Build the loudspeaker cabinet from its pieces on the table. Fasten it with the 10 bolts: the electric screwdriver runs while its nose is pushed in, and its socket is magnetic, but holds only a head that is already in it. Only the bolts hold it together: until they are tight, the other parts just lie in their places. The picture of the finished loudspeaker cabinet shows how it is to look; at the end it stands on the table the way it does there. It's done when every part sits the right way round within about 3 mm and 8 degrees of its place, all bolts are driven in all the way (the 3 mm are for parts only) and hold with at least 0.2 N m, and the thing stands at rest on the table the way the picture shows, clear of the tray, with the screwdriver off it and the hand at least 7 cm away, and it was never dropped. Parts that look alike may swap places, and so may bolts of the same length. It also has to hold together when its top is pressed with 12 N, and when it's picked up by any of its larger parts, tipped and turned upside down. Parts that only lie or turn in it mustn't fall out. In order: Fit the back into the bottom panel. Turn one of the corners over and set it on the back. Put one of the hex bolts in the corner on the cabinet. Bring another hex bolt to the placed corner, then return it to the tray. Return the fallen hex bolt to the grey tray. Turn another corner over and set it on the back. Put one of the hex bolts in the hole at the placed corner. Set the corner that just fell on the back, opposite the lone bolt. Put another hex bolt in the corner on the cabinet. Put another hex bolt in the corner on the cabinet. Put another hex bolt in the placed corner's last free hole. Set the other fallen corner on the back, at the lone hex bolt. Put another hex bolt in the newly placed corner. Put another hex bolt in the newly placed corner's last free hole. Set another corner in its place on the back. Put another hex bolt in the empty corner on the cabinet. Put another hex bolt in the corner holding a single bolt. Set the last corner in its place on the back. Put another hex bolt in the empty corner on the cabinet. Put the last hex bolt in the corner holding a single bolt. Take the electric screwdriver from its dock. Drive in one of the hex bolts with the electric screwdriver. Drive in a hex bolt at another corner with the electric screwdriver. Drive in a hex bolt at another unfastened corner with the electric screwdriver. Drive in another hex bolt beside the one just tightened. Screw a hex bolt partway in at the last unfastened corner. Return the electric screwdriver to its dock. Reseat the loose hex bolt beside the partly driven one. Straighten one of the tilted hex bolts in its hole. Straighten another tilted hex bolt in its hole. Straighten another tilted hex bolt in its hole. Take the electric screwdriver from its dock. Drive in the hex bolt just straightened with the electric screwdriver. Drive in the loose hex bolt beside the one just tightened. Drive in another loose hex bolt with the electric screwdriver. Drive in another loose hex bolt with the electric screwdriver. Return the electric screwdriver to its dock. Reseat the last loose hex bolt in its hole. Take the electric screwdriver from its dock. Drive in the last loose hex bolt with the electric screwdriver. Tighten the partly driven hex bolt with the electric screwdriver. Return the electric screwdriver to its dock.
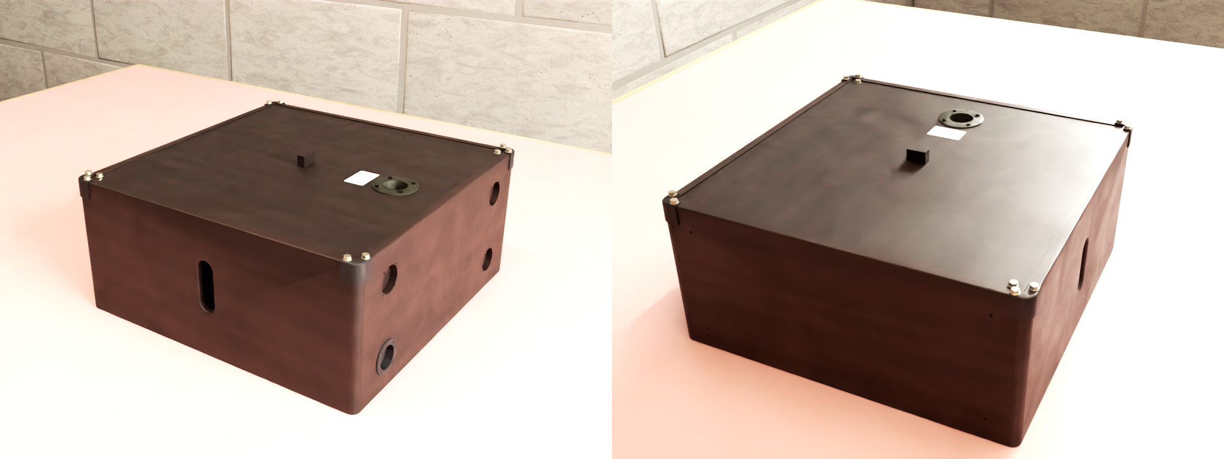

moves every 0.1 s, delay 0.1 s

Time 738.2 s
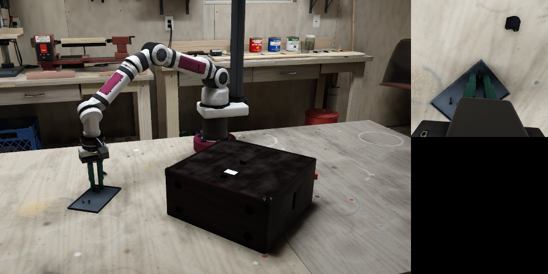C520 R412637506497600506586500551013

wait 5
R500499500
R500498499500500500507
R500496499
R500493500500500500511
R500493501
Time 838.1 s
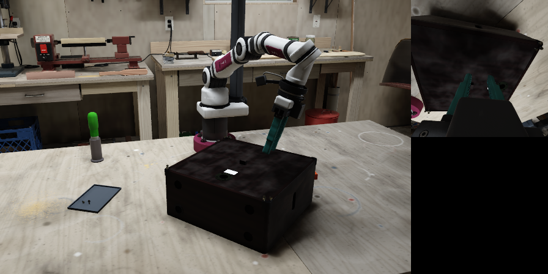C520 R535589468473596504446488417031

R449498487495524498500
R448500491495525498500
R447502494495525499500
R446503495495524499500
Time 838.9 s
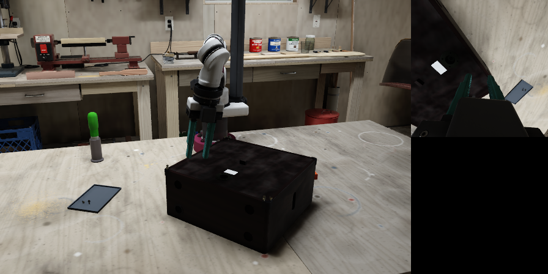C520 R489590461485599506403486478031

R447508504496524499500
R447509506496524499500
R447511509496523499500
R448513510496523499500
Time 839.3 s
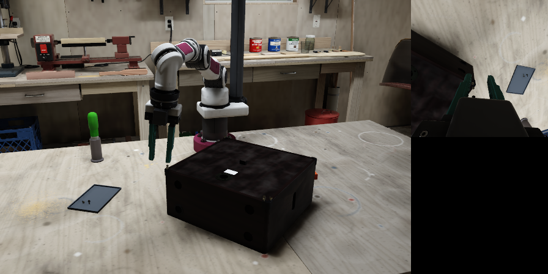C520 R465593463489599505402489515031

R450514511496523499500
R451517512496522499500
R451520514496521499500
R454523515496521499500
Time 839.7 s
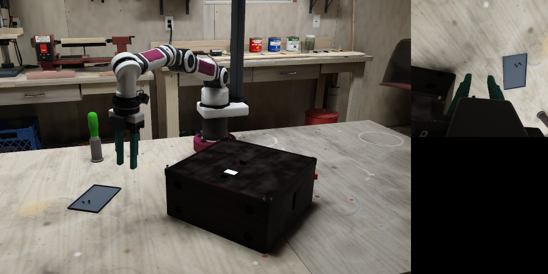C520 R443600468493600502413493548031

R456527516497521500500
R458530518497520500500
R461532519496519500500
R465534520497517499500
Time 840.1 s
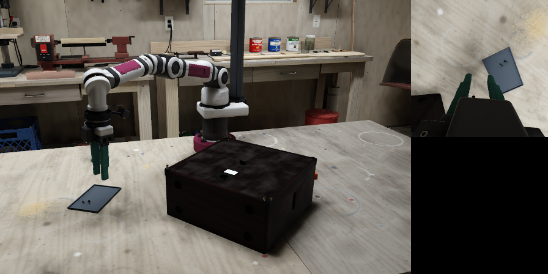C520 R424611475495600499432497573031

R468535519497515500500
R471535516498513500500
R478530511498510500500
R487522507499506500500
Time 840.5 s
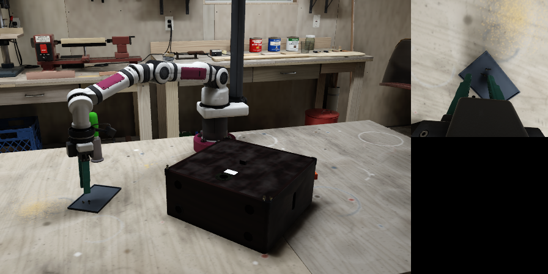C520 R410626483496600496451502587031

R494513503499503501500
hold
hold
hold
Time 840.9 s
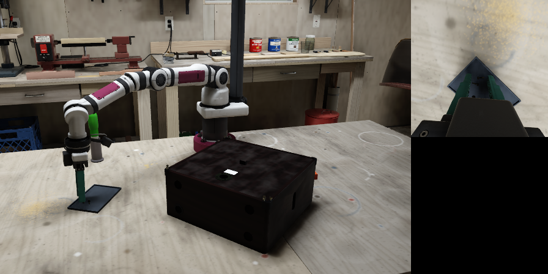C520 R406633485496600495457503590031

R500500500
hold
hold
hold
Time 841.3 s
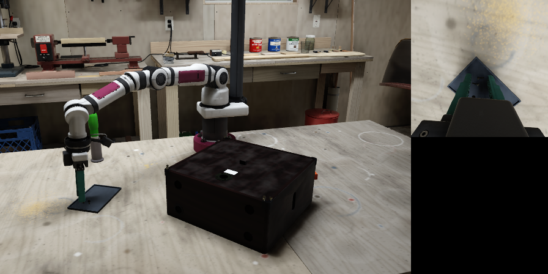C520 R406633485495600495456503590031

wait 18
R500500500500500500490
R500500500500499499500
R501501501500497499488
R501503501500494498500
R500504501499491497500
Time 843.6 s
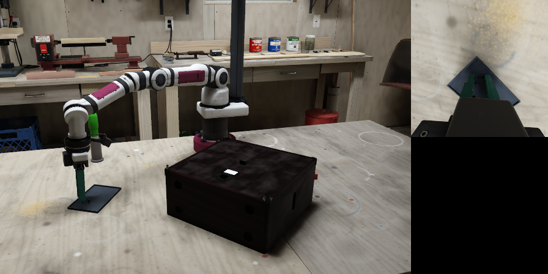C520 R406633485497600495454503589019

R500505501499492497500
R500505501499495498500
R500505501
R500504501500499500500
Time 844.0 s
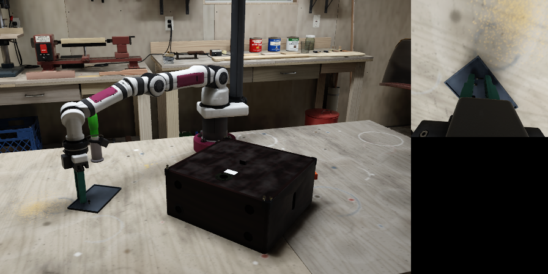C520 R406635486501600493445506584019

R500503501
R500502500
hold
hold
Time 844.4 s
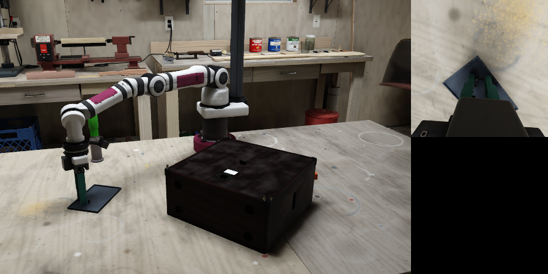C520 R406636486501600493445506583019

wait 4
R501501501
hold
R501500501
hold
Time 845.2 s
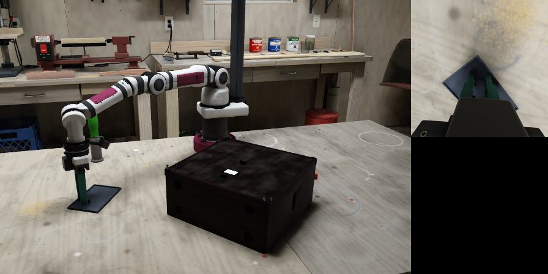C520 R407636486501600493445506583019

hold
hold
R500501500500500500481
hold
hold
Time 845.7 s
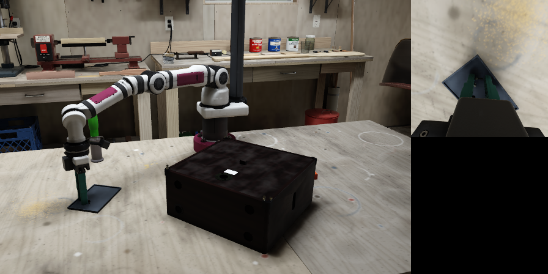C520 R407636486501600493445506583015

hold
R500500500
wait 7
R500499500
R500497500
R501494500
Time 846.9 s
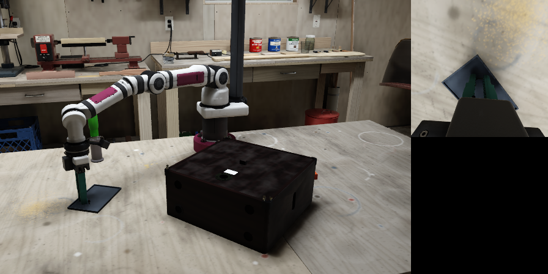C520 R407636486501600493445506583014

R501491500
R502490502
R504491505
R508496510
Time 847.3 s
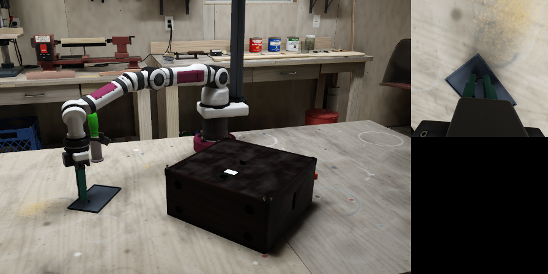C520 R407633487501600493445506583014

R513502515
R514506516
R511508513
R507507508
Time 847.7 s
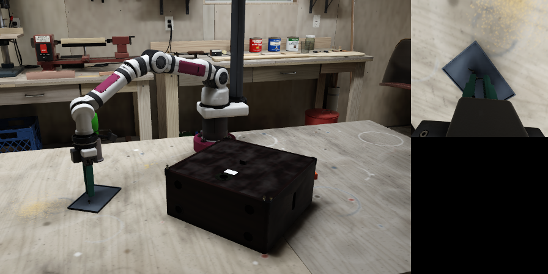C520 R412633492500600493445506583014

R503505503
R501503501
R500502500
hold
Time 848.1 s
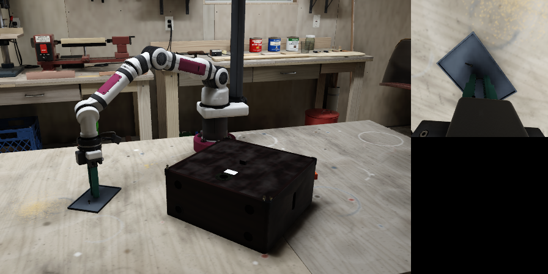C520 R414636494501600493445506583014

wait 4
R500500500500500500514
R500500500500500500506
hold
hold
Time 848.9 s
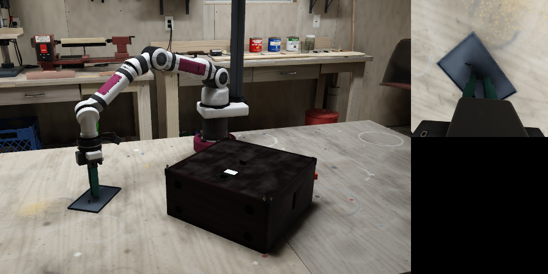C520 R414636494501600493445506583018

hold
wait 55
R500499500
R500497500
R500494500
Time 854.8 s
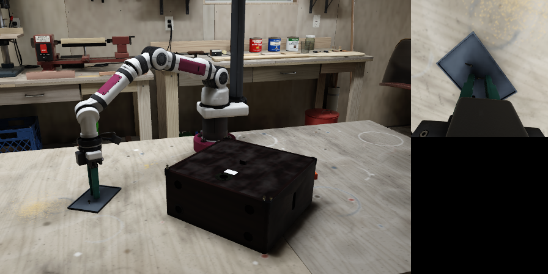C520 R414636494501600493445506583020

R500490499
R500488499500498500500
R499488499500493500500
R499491498500485501503
